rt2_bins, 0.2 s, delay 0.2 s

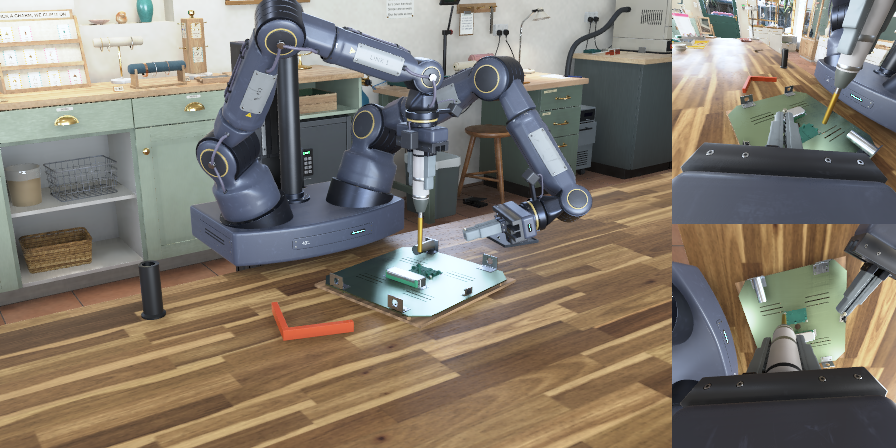R 338 117 210, 0 0 -100, 100 9 0, 35. L 458 152 119, -37 -90 -23, -92 38 0, 2. Base. Camera 1546 -836 614, -81 50 -31, 53 85 -2

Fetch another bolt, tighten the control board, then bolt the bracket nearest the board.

0 128 128 126 128 128 128 255 128 128 128 128 128 128 255 128 128 128
